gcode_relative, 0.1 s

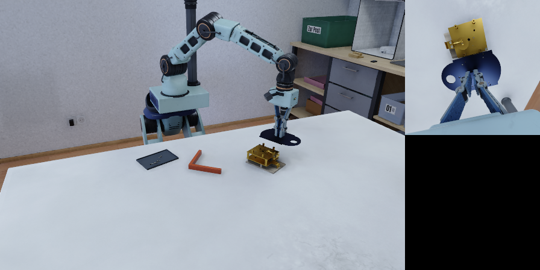R 582 281 111, -1 0 -100, -90 -43 1, 7. Base. Camera 1581 -430 663, -85 32 -43, 35 93 -1

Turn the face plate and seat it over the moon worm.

G91 G1 X3.1 Y-6.5 Z-0.4 A0.0 B0.0 C0.0 S0.0
